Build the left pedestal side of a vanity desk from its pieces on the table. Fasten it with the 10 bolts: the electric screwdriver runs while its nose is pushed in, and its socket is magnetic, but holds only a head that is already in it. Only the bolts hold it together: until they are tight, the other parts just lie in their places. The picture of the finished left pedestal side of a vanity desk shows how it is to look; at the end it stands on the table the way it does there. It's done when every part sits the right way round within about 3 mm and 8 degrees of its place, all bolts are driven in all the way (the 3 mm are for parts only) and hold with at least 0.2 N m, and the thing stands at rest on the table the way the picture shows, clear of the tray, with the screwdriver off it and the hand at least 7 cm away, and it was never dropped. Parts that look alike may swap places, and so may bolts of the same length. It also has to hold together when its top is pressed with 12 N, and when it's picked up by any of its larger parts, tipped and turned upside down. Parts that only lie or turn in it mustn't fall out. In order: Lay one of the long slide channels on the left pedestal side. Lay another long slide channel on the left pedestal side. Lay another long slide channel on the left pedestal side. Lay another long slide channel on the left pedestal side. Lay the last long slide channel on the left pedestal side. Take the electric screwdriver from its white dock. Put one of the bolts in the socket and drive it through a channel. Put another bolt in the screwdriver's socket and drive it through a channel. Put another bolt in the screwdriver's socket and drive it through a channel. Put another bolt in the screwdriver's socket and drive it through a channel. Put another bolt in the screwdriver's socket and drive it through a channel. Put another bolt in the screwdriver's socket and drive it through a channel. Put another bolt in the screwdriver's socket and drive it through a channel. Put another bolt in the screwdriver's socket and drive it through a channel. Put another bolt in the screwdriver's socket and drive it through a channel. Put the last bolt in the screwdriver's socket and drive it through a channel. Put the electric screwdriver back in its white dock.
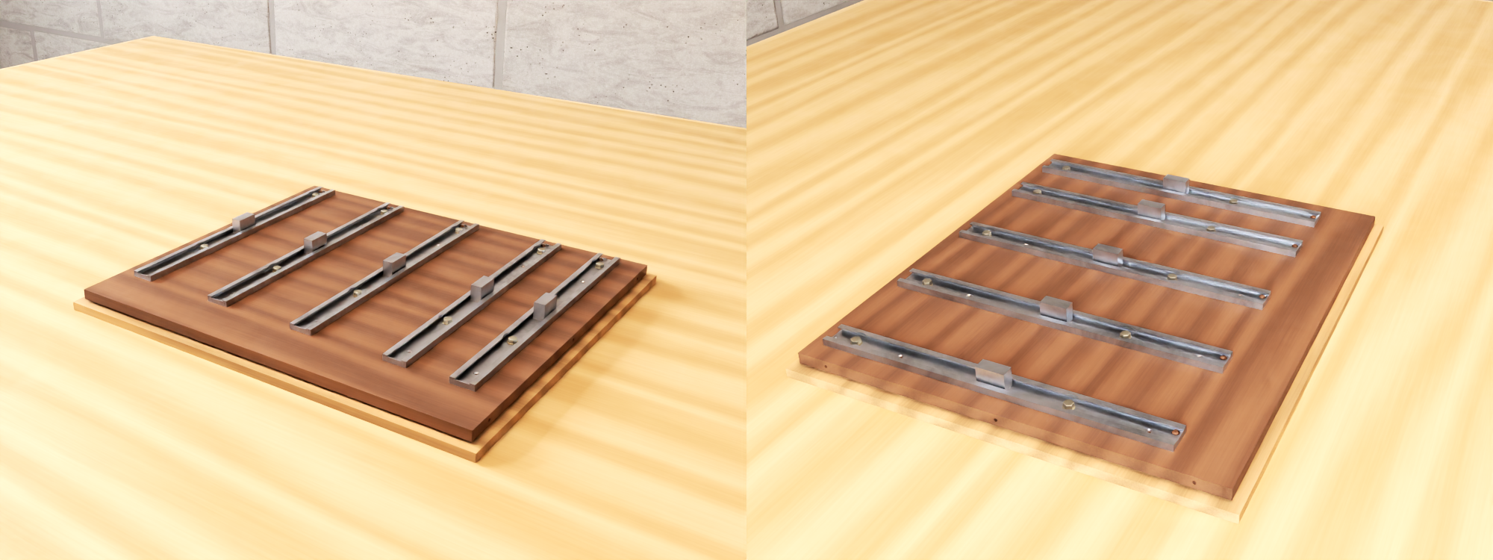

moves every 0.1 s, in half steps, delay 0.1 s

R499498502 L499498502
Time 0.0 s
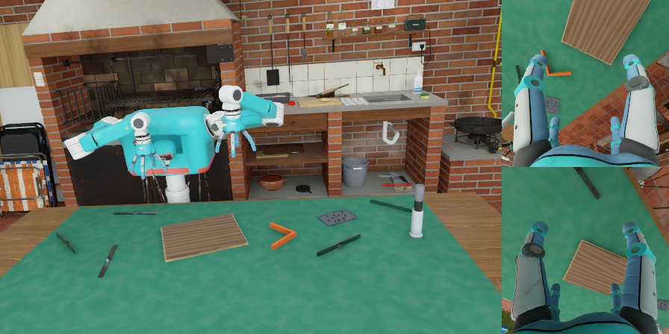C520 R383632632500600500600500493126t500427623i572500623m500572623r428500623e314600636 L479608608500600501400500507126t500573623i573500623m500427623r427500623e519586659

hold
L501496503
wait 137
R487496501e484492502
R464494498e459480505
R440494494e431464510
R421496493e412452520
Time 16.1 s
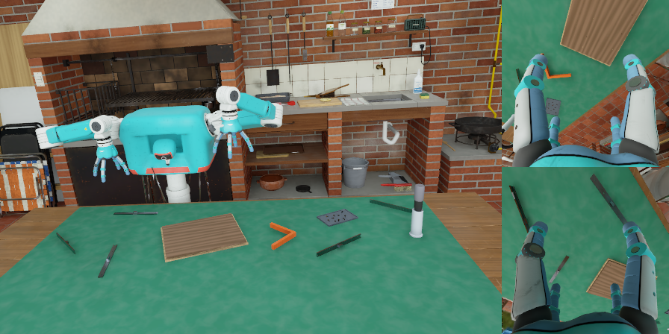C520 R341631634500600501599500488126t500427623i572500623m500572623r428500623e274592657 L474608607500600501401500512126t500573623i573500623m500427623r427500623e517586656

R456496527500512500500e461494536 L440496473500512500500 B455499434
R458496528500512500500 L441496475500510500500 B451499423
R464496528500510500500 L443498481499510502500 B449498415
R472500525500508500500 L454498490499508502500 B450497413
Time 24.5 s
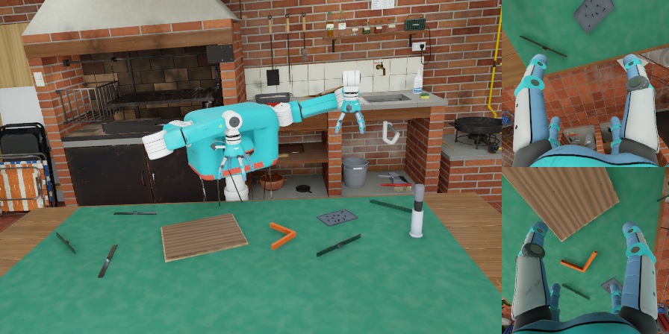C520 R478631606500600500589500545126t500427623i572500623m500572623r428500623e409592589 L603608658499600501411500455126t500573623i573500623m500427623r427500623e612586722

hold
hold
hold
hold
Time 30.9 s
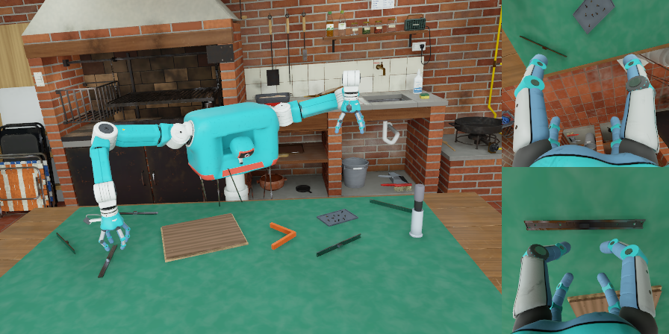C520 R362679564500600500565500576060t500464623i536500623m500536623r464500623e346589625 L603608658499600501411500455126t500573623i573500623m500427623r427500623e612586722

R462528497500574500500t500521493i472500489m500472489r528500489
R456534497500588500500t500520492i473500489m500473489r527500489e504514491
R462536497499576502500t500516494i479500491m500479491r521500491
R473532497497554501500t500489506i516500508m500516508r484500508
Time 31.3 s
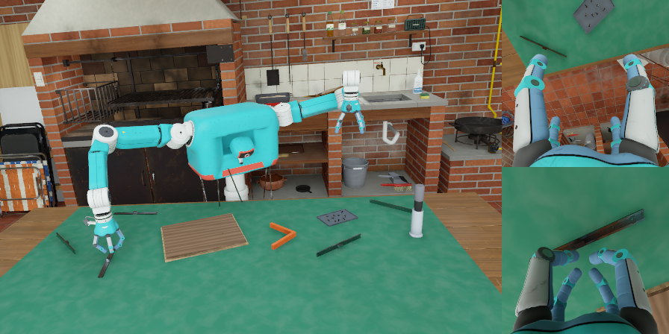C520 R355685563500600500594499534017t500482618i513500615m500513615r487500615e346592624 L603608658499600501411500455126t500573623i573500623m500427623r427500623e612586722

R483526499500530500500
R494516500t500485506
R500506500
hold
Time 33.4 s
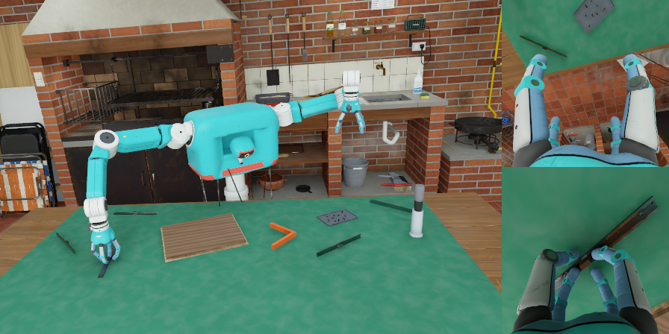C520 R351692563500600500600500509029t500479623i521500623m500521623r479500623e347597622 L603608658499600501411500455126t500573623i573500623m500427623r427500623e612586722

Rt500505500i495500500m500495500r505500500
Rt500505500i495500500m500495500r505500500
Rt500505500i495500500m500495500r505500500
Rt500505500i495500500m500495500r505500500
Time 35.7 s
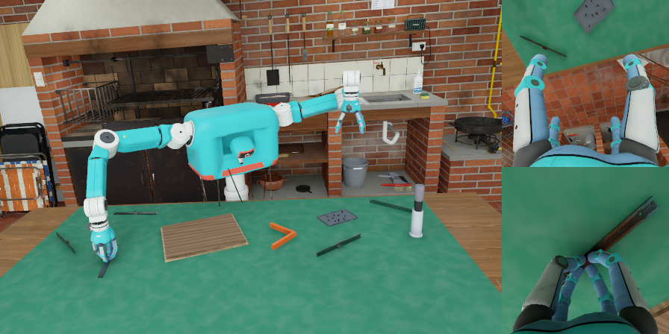C520 R351692563500600500600500509005t500491623i514500623m500509623r487500623e347597622 L603608658499600501411500455126t500573623i573500623m500427623r427500623e612586722

hold
hold
hold
hold
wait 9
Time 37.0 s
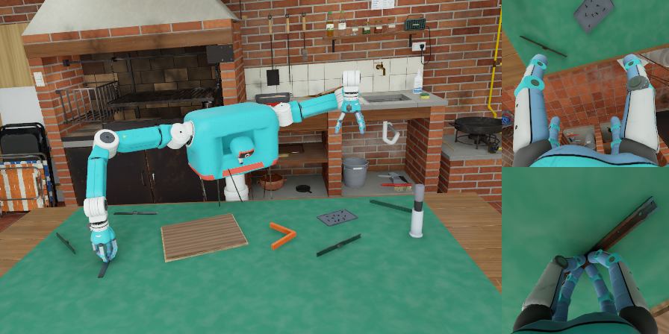C520 R351692563500600500600500509005t500491623i514500623m500509623r487500623e347597622 L603608658499600501411500455126t500573623i573500623m500427623r427500623e612586722

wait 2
R499492502
R499476502
R502460501
R512450503
R528450510
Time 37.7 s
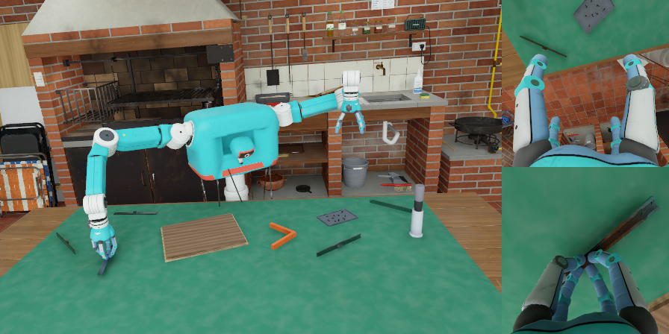C520 R351688563500600500600500509005t500491623i514500623m500509623r487500623e347594623 L603608658499600501411500455126t500573623i573500623m500427623r427500623e612586722

R553460518498498499500m499491495
R571474527500496500500m499491495
R584484537500494500500m499491495
R589490541500494500500m499491495
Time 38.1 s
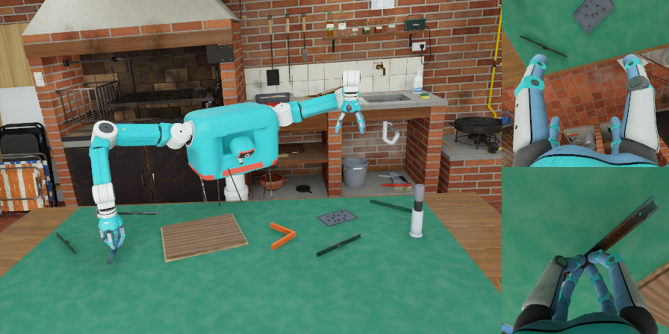C520 R360681566500600499599500510005t500491623i514500623m500509623r487500623e346588626 L603608658499600501411500455126t500573623i573500623m500427623r427500623e612586722

R590494544500494500500m499491495
R592496545500494500500m499491495
R592498545501496498500m499491495
R593498543501496498500m499491495
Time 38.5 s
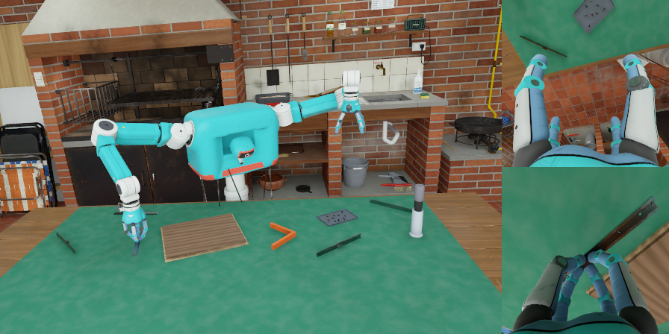C520 R381680576499600499599501515005t500491623i514500623m500509623r487500623e346587626 L603608658499600501411500455126t500573623i573500623m500427623r427500623e612586722

R592494538500494500500i493500497m499491495
R592494538500494500500m499491495
R589494537501494498500m499491495
R588494539501494498500m499491495e527532461
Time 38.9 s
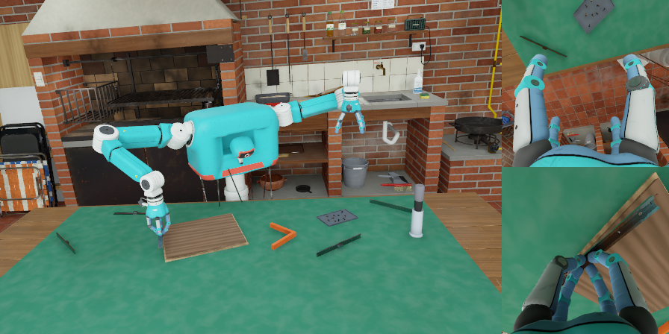C520 R399680583500600499598501519005t500491623i514500623m500509623r487500623e349592621 L603608658499600501411500455126t500573623i573500623m500427623r427500623e612586722

R587492541500494500500m499491495
R586492542500494500500m499491495
R587494545m499491495
R584498542500496500500m499491495
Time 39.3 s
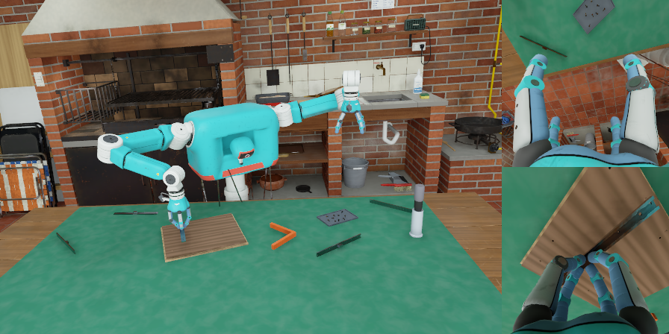C520 R421679593500600499597500524005t500491623i514500623m500509623r487500623e355600612 L603608658499600501411500455126t500573623i573500623m500427623r427500623e612586722

R577502534500494500500m499491495 L499498502
R561504525m499491495
R538504518m499491495
R520502510m499491495
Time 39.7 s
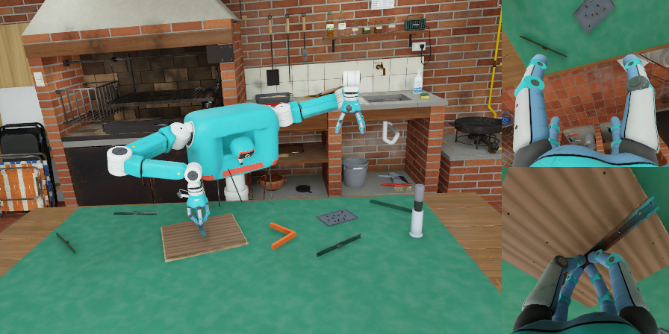C520 R436679600500600499596500526004t500491623i514500623m500509623r487500623e367610602 L603608658499600501411500455126t500573623i573500623m500427623r427500623e612586722

R507500505500498500500m499491495
Rm499491495
Rm499491495
Rm499491495
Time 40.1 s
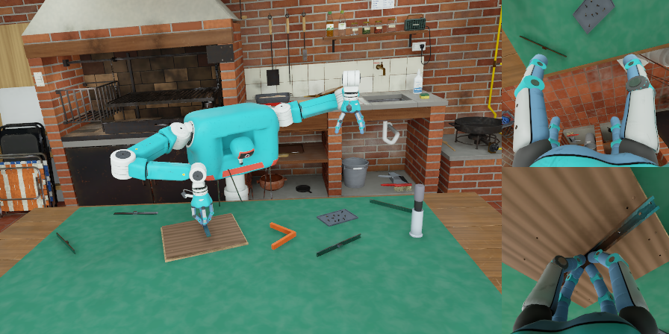C520 R440680601500600500596500527004t500491623i514500623m500509623r487500623e369612601 L603608658499600501411500455126t500573623i573500623m500427623r427500623e612586722

Rm499491495
Rm499491495
Rm499491495
Rm499491495
Rm499491495
Rm499491495
Rm499491495
Rm499491495
R497500501m499491495
R495510502m499491495
R492518503m499491495
R492522503m499491495
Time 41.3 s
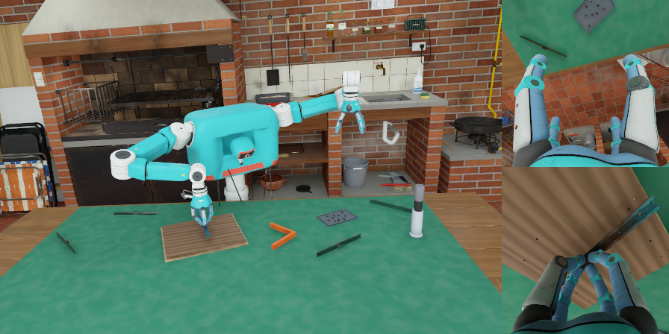C520 R439682601500600499596501527004t500491623i514500623m500509623r487500623e369613601 L603608658499600501411500455126t500573623i573500623m500427623r427500623e612586722

R493520501m499491495
R496512500m499491495
R498504499m499491495
R500502500i493499497m499491495r507499497
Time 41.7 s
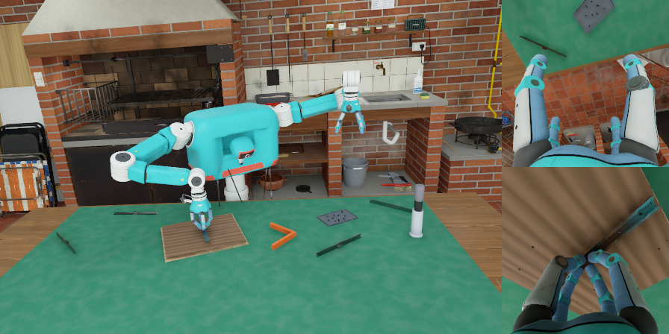C520 R438686602500600500596500527004t500491623i514500623m500509623r487500623e368615602 L603608658499600501411500455126t500573623i573500623m500427623r427500623e612586722

R499504502i493499497m499491495r507499497
R499504502i493499497m499491495
R500502500i493499497m499491495
R500502500i493499497m499491495
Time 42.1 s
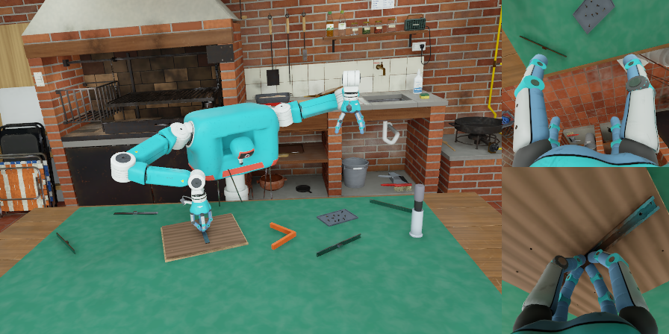C520 R438688601500600500596500527004t500491623i514500623m500509623r487500623e368616602 L603608658499600501411500455126t500573623i573500623m500427623r427500623e612586722

Ri493499497m499492496
Ri493499497m499492496r508499497
Ri493499497m499492496r508499497
Ri493499497m499492496r508499497
Ri493499497m499492495r507499496
Ri493499497m499491495r507499496
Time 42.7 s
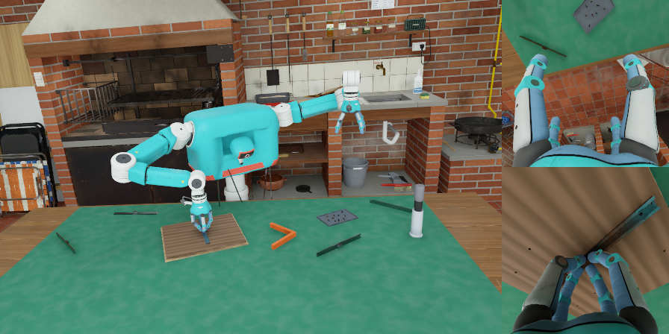C520 R438688601500600500596500527004t500492623i514500623m500509623r487500623e368616602 L603608658499600501411500455126t500573623i573500623m500427623r427500623e612586722

Ri493499497m499491495r507499496
Ri493499497m499492496r507499497
Ri493499497m499492496r507499497
Ri493499497m499492496r507499497
Ri493499497m499492496r508499497
Ri493499497m499492496r508499497
Ri493499497m499492496r508499497
Ri493499497m499492496r507499497
Ri493499497m499492496r507499496
Ri493499497m499492496r507499496
Ri493499497m499492496r507499496
Ri493499497m499492496r507499497
Ri493499497m499492496r508499497
Ri493499497m499492496r508499497
Ri493499497m499492496r508499497
Ri493499497m499492496r507499497
Ri493499497m499492496r507499496
Ri493499497m499492496r507499496
Ri493499497m499492496r507499496
Ri493499497m499492496r508499497
Ri493499497m499492496r508499497
Ri493499497m499492496r508499497
Ri493499497m499492496r508499496
Ri493499497m499492496r507499496
Ri493499497m499492496r507499496
Ri493499497m499492496r507499497
Ri493499497m499492496r508499497
Rt500503498i496500498m499495497r504500498
Rt500501500i499500500m500499500r501500500
Rt500499500i501500500m500501500r499500500
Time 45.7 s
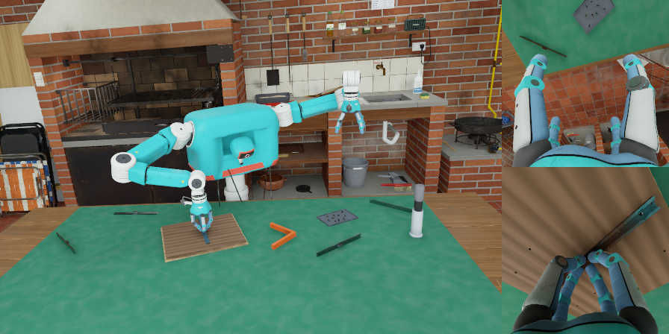C520 R438688601500600500596500527004t500491623i514500623m500509623r487500623e368616602 L603608658499600501411500455126t500573623i573500623m500427623r427500623e612586722

Rt500497500i503500500m500503500r497500500
R499498502t500496500i504500500m500504500r496500500
Rt500491500i507500500m500509500r493500500
Rt500484500i513500500m500518500r486500500
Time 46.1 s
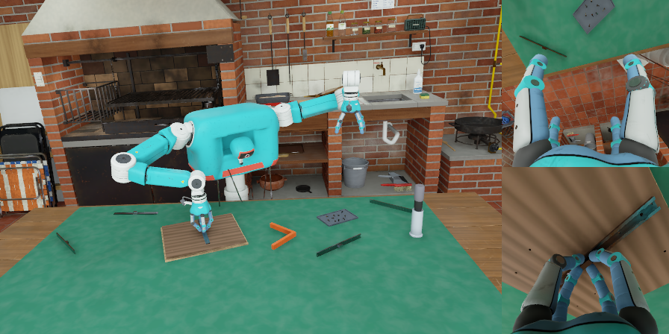C520 R438689601500600500596501527010t500488623i518500624m500512623r484500623e368616602 L603608658499600501411500455126t500573623i573500623m500427623r427500623e612586722

Ri509500500m500515500r488500500
Ri505500500m500510501r493500500
Rr498500500
Rm500501500
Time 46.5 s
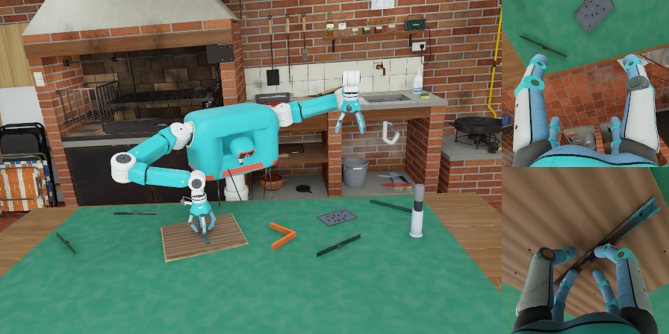C520 R438689601500600500596500527041t500473623i527500624m500527624r473500623e368616602 L603608658499600501411500455126t500573623i573500623m500427623r427500623e612586722

hold
R500496500
hold
R500494500
R500488500
R499476502500502500500
R495460502
R493460501500502500500
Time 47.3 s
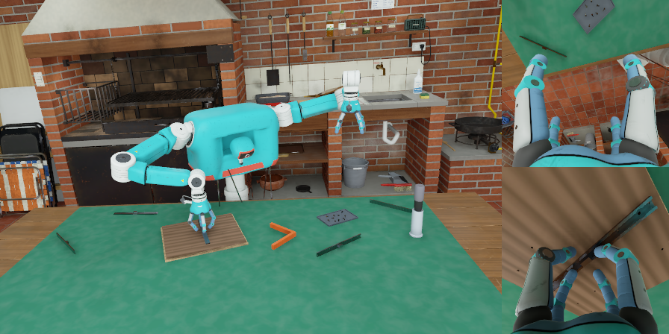C520 R438686601500600500596500527041t500473623i527500624m500527623r473500623e368615602 L603608658499600501411500455126t500573623i573500623m500427623r427500623e612586722

R495476502e492510510
Re492540514
Re494552515
Re496554516
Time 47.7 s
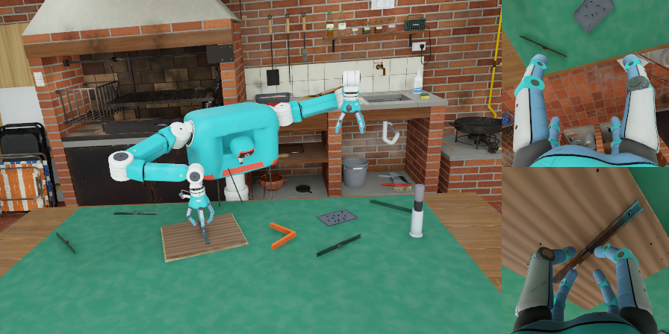C520 R437681601500600500597500526041t500473623i527500624m500527623r473500623e366616604 L603608658499600501411500455126t500573623i573500623m500427623r427500623e612586722

R500496500e499554517
Re500556520
Re504560521
Re508560523
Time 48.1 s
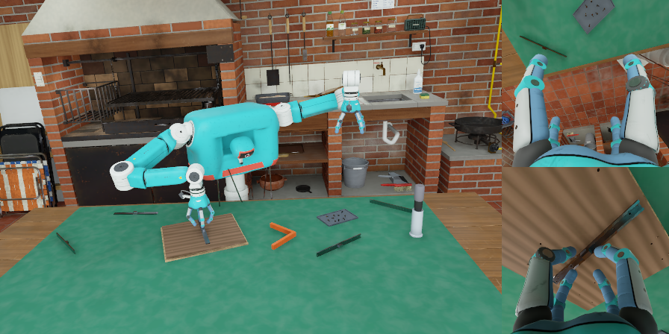C520 R437681601500600500597500526041t500473623i527500624m500527623r473500623e365628608 L603608658499600501411500455126t500573623i573500623m500427623r427500623e612586722

R491494501499504502500t500494500i506500499m500506500r495500500e503550525
R470482500500512500500t500490500i510500499m500510500r490500500
R444476500500520500500r491500500
R418484498500530500500i506500500
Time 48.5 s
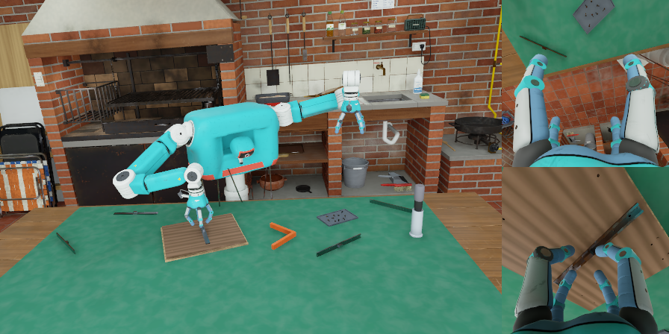C520 R436681601499600500597501524046t500470623i529500623m500529623r471500623e364636613 L603608658499600501411500455126t500573623i573500623m500427623r427500623e612586722

R402494496500536500500e415444564
R392496494498538499500
R390494493500538500500
R394494490499536502500e440416570
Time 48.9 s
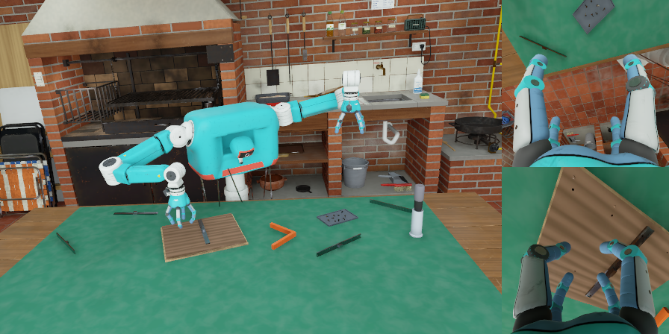C520 R415678600500600500600500497060t500463623i536500623m500536623r463500623e347624626 L603608658499600501411500455126t500573623i573500623m500427623r427500623e612586722

R398496490499534502500e453454576
R398498494500536500500e460498585
R395498497500538500500
R389498495500540500500
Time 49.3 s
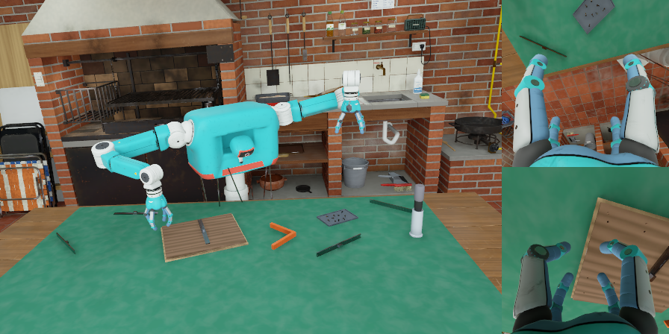C520 R392678598500600500596500471060t500463623i536500623m500537623r463500623e336613642 L603608658499600501411500455126t500573623i573500623m500427623r427500623e612586722

R390498493499538502500
R388500494499538502500
R389498495499538502500
R390498498500538500500
